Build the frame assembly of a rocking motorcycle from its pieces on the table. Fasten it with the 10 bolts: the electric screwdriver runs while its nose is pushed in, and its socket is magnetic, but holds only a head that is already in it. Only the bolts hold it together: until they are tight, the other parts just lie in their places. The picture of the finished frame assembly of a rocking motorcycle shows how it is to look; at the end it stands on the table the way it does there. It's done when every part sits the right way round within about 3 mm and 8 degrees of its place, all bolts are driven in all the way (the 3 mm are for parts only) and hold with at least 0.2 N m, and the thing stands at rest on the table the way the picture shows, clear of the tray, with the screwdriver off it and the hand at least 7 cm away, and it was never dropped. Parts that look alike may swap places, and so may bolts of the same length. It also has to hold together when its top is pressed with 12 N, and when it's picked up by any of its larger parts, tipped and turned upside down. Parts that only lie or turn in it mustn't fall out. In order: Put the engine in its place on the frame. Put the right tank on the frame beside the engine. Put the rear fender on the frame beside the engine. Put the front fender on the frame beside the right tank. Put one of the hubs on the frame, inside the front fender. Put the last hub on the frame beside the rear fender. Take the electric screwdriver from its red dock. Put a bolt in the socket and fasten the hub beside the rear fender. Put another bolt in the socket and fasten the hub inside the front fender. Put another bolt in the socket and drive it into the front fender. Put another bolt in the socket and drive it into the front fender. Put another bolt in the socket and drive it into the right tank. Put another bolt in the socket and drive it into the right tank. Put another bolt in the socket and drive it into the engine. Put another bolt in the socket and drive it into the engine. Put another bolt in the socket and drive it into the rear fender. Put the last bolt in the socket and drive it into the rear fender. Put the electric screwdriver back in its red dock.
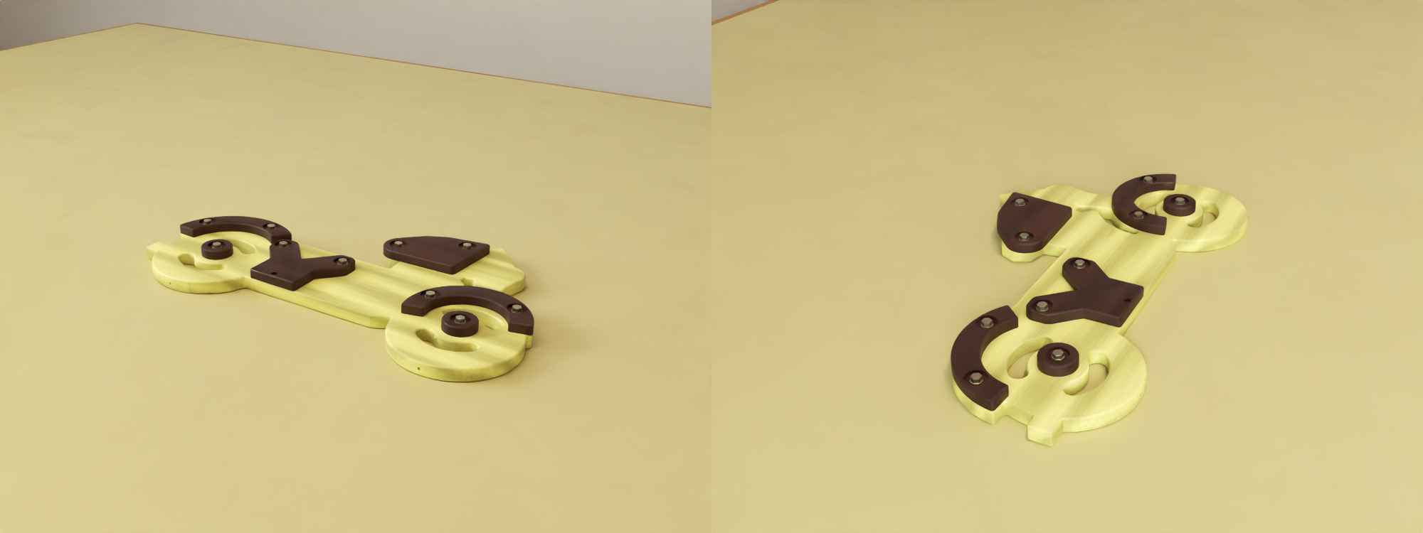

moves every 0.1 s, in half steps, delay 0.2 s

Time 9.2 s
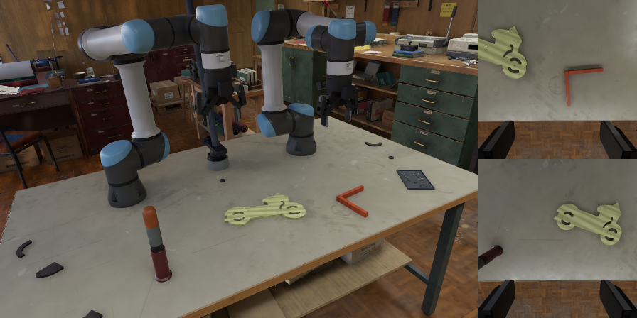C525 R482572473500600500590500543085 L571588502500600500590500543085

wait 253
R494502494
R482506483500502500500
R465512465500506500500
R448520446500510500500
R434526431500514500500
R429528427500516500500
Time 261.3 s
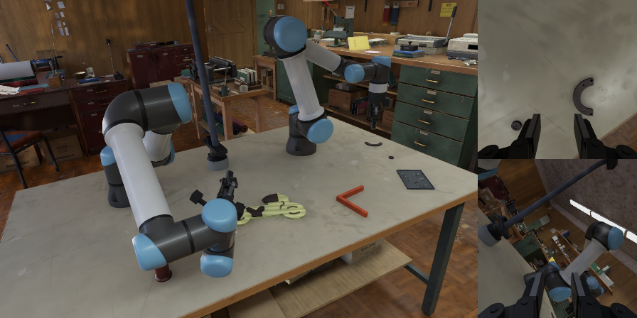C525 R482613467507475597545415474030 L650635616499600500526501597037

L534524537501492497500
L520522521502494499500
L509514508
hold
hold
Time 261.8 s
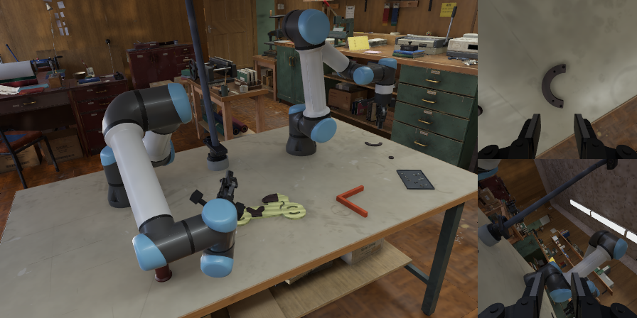C525 R482613467507475597545415474030 L658640625499600500518500598037

hold
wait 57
L500500500500500500495
L502504499500492500500
L504514499500480500500
L505524496500458500500
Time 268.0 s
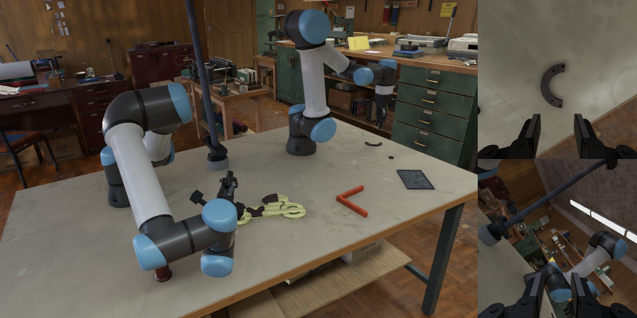C525 R482613467507475597545415474030 L658640625499600500517500598031

L507534496500434500500
L509538495499418498500
L508542493499410498500
L507542496499416498500
L506546498500424500500
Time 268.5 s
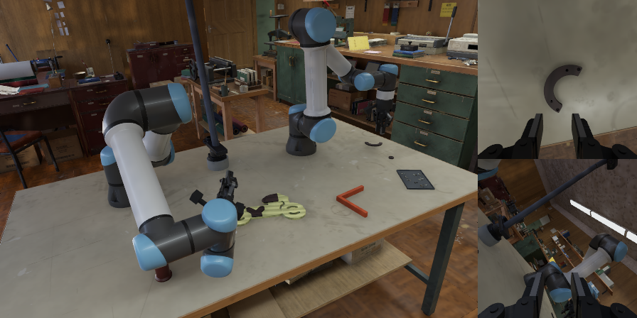C525 R482613467507475597545415474030 L660648624499600500464500593032

L503542497500448500500
L501534497
L500522500499496498500
L500518500
L500512500
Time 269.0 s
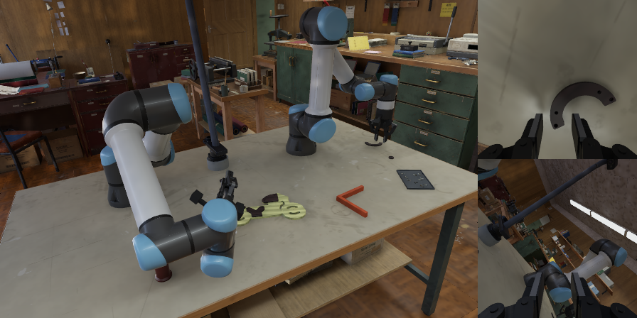C525 R482613467507475597545415474030 L661659623499600500425500566032

L498506501500500500468
L500502500
hold
hold
hold
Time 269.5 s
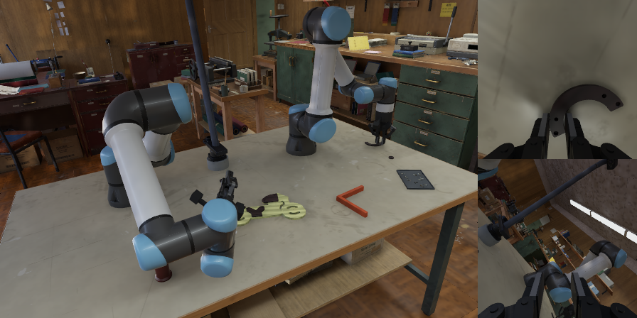C525 R482613467507475597545415474030 L661661623500600500425500566017

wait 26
R504498507494498494500 L500488500503500501500
R509496514487496487500 L497470499
R515490525476490474500 L485450486508496506500
R520490533464486464500 L466436467517494511500
R521486537457482455500 L450438452522492516500
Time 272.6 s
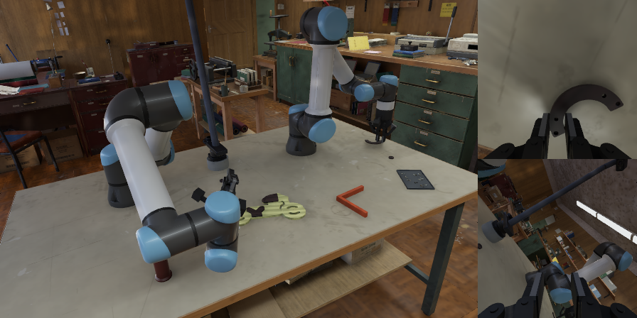C525 R484612469501484599537408485030 L660655622498600502424497565016

R520488535457478453500 L438450443524490519500
R522490533456476452500 L430462437524490521500
R521492531458476451500 L429466435527488523500
R519490530458474451500 L429472433529488524500
R518492528456474452500 L428474431530488526500
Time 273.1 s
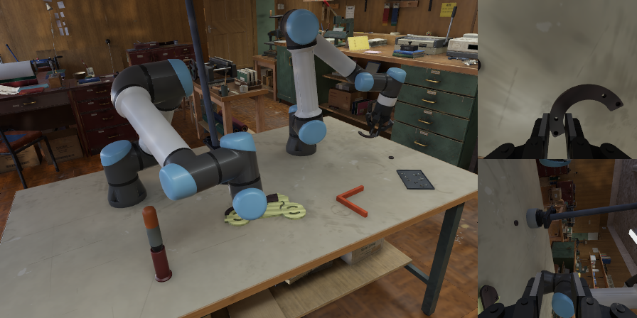C525 R490609479483526595493404526030 L643642607482595524421472555016

R518490528456472452500 L427476434530486526500
R520490527458470451500 L426476432530484526500
R521492525459468453500 L428478431531484528500
R520494523457468453500 L428480431533486529500
R520492523457468453500 L429480433533486529500
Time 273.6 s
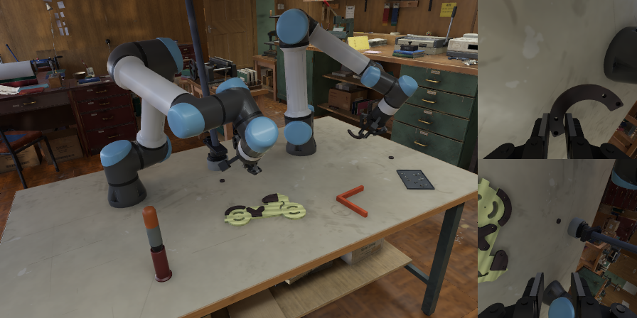C525 R495607486481567571444433549030 L624635589460579546425443533016

R520490523457468453500 L429478433532484527500
R520490523457468453500 L428476431534482526500
R520492523457468453500 L430476431535484528500
R522492522455466454500 L433476432535484528500
R523490524455466454500 L431476433535482528500
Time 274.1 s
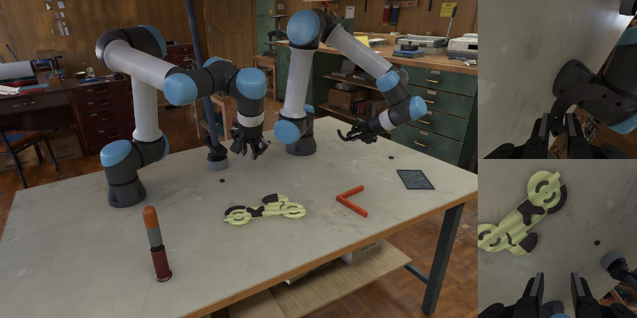C525 R501605492499593536411483543030 L605629571439551560438422504016

R523490524455470456500 L431476433535482528500
R523490524455470456500 L433476432535484528500
R525490525453470455500 L432476430535484528500
R525492525454472457500 L432476430534482526500
R528492526455472456500 L429476429534482526500
